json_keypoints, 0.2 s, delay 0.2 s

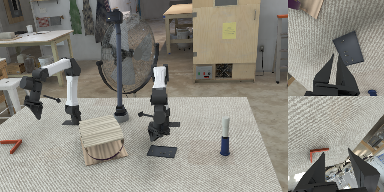R 352 -375 186, 51 -13 -85, 74 58 35, 69. L 404 284 95, 9 -11 -99, -74 66 -14, 14. Camera 1657 535 852, -91 -20 -37, -18 98 -8
{"right": {"points": [290.6, -358.8, 288.2, 318.8, -400.4, 170.6, 384.3, -348.8, 201.6]}, "left": {"points": [392.7, 297.3, 213.4, 391.5, 295.6, 92.2, 416.5, 273.0, 97.0]}}

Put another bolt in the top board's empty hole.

{"right": {"points": [290.4, -358.9, 288.1, 318.9, -400.5, 170.5, 384.2, -348.8, 201.6]}, "left": {"points": [388.4, 373.8, 179.4, 370.7, 360.4, 60.3, 403.0, 349.6, 61.6]}}
